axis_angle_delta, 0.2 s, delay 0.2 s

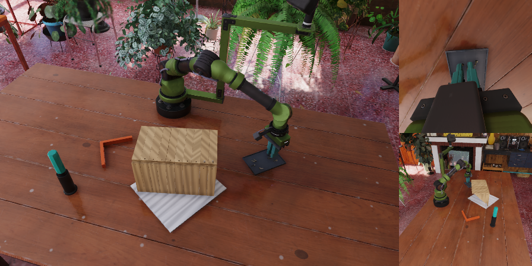R 198 484 33, -5 3 -100, 69 72 -1, 12. Camera 1027 377 887, -70 -17 -70, -25 97 2

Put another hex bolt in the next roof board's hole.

position: 2.0 -1.6 -1.6; rotation: 0.01 -0.05 -1.00 6.0
